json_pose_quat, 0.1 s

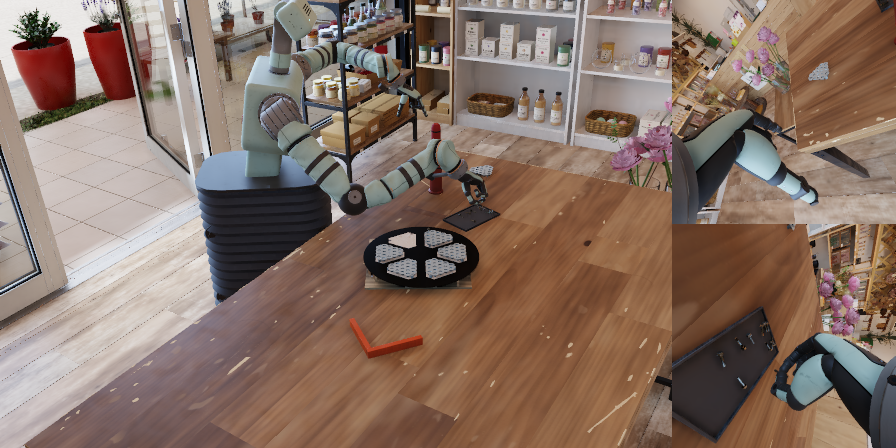R 648 -284 50, 23 -49 -84, 82 56 -10, 0, tips 15 34 90, 16 45 91, 5 37 57. L 501 262 145, 0 1 -100, -98 17 0, 61, tips 13 11 103, 13 -89 104, 5 -37 62. Base. Camera 302 -2095 1007, -4 88 -48, 100 1 -7
{"right": {"position": [0.648, -0.284, 0.050], "rotation": [0.221, 0.438, 0.854, -0.174], "gripper": 0.000, "thumb": [0.015, 0.034, 0.090], "index": [0.016, 0.045, 0.091], "middle": [0.005, 0.037, 0.057]}, "left": {"position": [0.501, 0.262, 0.145], "rotation": [0.004, -0.643, 0.766, 0.003], "gripper": 0.061, "thumb": [0.013, 0.011, 0.103], "index": [0.013, -0.089, 0.104], "middle": [0.005, -0.037, 0.062]}, "base": [0.000, 0.000, 0.000]}

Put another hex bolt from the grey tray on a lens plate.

{"right": {"position": [0.649, -0.285, 0.054], "rotation": [0.247, 0.416, 0.856, -0.184], "thumb": [0.015, 0.036, 0.089], "index": [0.016, 0.043, 0.090]}, "left": {"position": [0.501, 0.262, 0.146], "thumb": [0.013, 0.010, 0.103]}}
